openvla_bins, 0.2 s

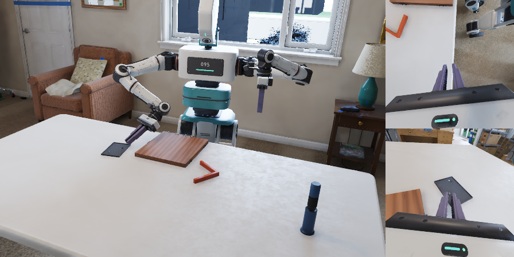R -327 64 1773, -67 66 -34, -65 -30 70, 11. L 326 -94 1686, -3 93 37, 21 -36 91, 16. Base. Camera 767, 3 -93 -37

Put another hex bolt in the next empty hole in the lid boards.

116 135 119 128 128 128 22 128 128 128 128 128 128 32 128 128 128
